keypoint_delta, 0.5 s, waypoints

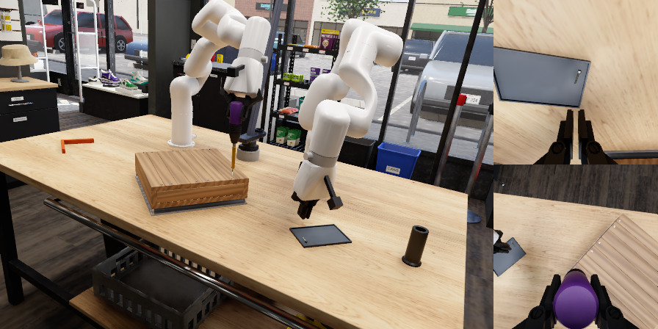R -9 217 1047, -16 90 -41, -92 1 39, 36. L 198 434 880, -10 99 12, -89 -4 -45, 6. Camera 522, 3 34 94, 100 -9 0

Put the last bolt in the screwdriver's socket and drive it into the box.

R500500500466500515533499487 L495503488515503494529501482
